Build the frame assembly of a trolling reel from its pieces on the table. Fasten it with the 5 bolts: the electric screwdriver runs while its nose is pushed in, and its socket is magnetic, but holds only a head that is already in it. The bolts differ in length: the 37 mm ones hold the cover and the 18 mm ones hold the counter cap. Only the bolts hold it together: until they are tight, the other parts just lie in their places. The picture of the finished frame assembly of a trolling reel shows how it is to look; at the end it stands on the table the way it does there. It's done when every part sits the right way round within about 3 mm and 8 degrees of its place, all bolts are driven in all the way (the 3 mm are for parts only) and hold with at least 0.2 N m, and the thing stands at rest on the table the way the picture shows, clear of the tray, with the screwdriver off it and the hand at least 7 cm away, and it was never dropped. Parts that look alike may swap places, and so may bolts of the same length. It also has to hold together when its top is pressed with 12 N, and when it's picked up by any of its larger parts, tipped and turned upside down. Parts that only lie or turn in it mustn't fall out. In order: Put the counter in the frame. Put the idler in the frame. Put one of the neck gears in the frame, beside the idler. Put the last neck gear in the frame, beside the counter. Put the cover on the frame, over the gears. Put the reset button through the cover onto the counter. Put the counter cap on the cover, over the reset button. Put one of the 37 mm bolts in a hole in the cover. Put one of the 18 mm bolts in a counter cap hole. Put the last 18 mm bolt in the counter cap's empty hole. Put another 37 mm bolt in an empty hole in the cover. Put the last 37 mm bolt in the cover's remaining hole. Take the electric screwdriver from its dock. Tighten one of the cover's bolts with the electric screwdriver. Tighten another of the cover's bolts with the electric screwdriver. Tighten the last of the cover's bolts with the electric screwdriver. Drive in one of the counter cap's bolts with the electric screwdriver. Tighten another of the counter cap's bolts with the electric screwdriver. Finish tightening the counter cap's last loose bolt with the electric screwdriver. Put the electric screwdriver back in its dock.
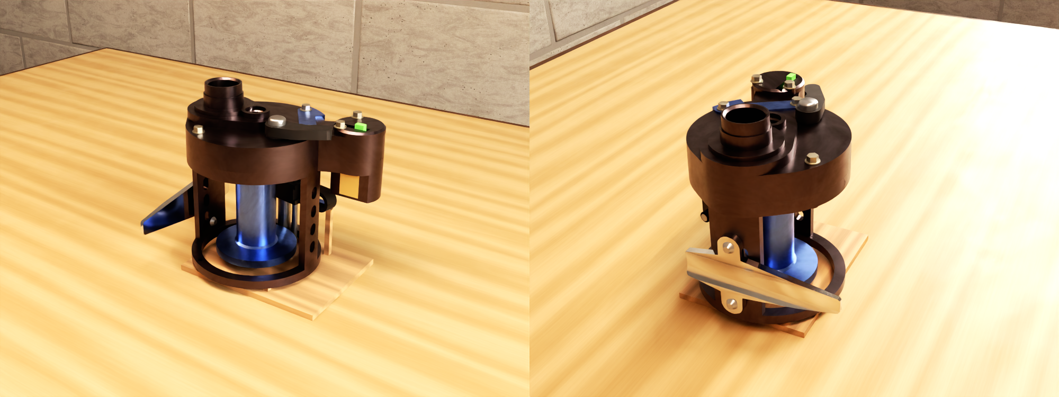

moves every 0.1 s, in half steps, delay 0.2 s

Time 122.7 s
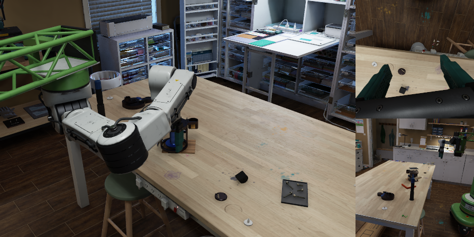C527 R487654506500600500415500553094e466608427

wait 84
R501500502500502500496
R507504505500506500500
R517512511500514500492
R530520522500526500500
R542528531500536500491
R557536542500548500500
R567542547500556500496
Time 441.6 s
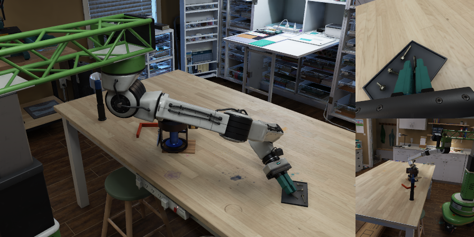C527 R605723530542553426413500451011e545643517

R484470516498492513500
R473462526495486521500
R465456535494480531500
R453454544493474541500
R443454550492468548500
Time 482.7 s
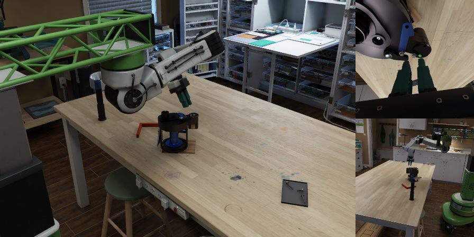C527 R508675632538590478558495581016e527591580

hold
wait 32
R502498499
R506492494500504500500
R512488489504508500500
R523486480508514498500
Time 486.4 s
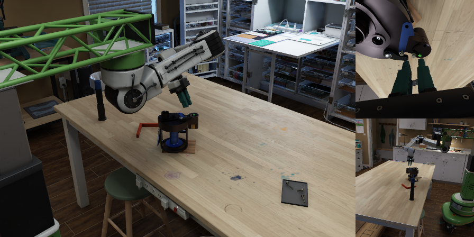C527 R509675632538590478558495581016e527591580

R537488468511522499500
R550490454515532498500
R562494443518540499504
R569498435520544498500
R572504433520546498500
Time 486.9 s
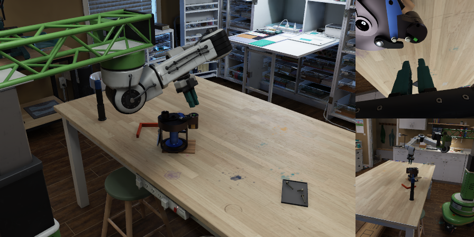C527 R518672624534592480573487567016e533588570

R575510433520548498500
R576516435520548498500
R573522434518548499500
R572528435518546499500
R572536435518546499503
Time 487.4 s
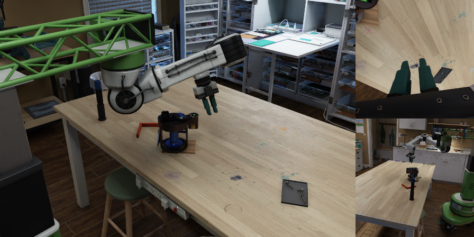C527 R537675607528595483593478528020e542586546

R572540435516546500500
R574540436514546501500
R576536435514546501500
R573538434514548501503
R572538433514548501496
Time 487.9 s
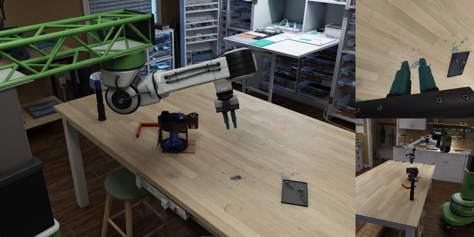C527 R556684590521597487596477484020e546592524

R570536432513546502500
R572534433513546502500
R572538435513548502500
R570540436511548503500
R569540435511546503500
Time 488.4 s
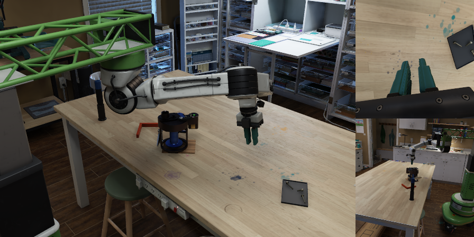C527 R575694572514599491580483443019e545601507

R571538434511548503500
R572538433509548504500
R574538436507548505504
R571540438506548503500
R568540437506546503500
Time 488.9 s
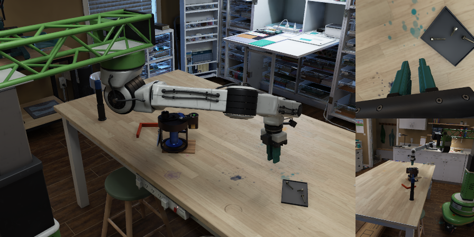C527 R593704555507600495549493413019e544612497

R565538439506544503500
R560538447505540504497
R548534460505534504500
R538530470504526503500
R525524479501516502500
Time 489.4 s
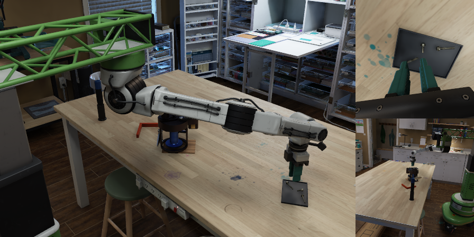C527 R610715540501600499511499401023e544625499

R514518488500508500500
R506508494499504498500
hold
R500498500500500500500
hold
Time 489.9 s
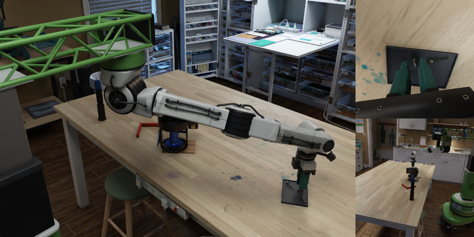C527 R615720536500600500500500400020e544632504

hold
hold
hold
hold
R500500500
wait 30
R500500500500500500503
R500504500
R501510502500502500500
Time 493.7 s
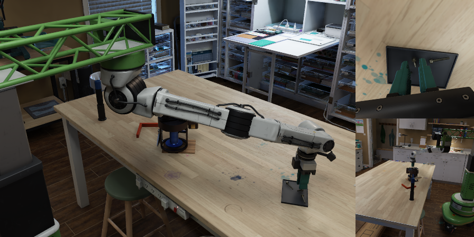C527 R615720536500600500500500400020e544632504

R503518501500504500500
R504524500500504500495
R504520500
R501508502500502500500
R500500500500502500505
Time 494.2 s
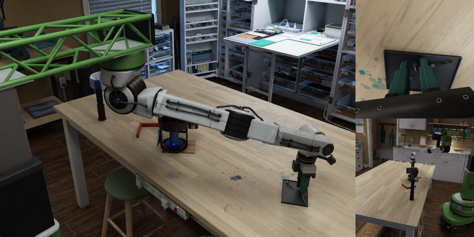C527 R616724536500600500498500400023e544635507

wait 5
R500500500
hold
hold
hold
R500502500
R500504500
R500504500
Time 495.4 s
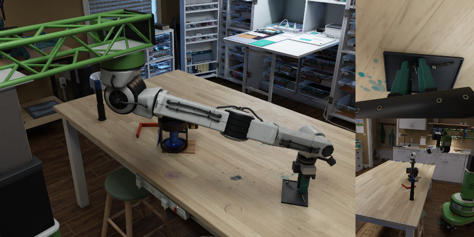C527 R616724536500600500497500400018e544636508

R502504499
hold
R500502500
R500502500
R500504500
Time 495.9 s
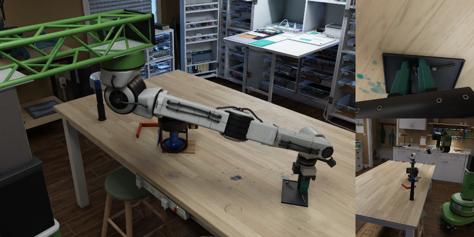C527 R616726536500600500497500400018e544637509

R500500500
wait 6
R500500500500500500496
hold
R498498501
hold
R499498498499500498496
hold
R500500500500500500497
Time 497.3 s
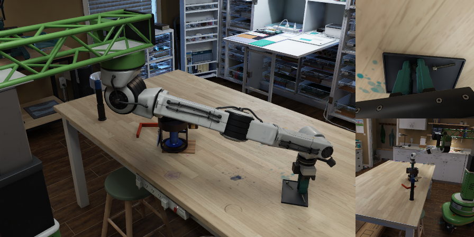C527 R616726536499600500497500400014e544637509

R500500500
hold
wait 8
R500496500
R500492500
R500486500500506500500
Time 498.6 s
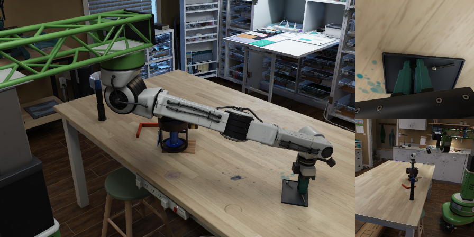C527 R616726536500600500497500400011e544637509

R500484500500516500500
R500486500500532500500
R498492501500548500500
R496496502500558500500
R496496502500564500500
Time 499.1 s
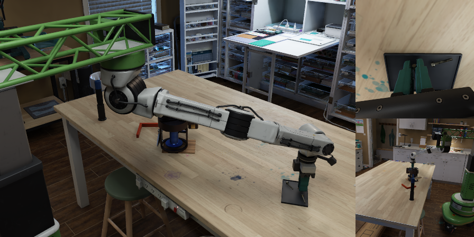C527 R616723536500600500485500401011e544635507

R498498501500566500500
R497498499500568500500
R496500500500568500500
R497498499500566500500
R498500501500566500500
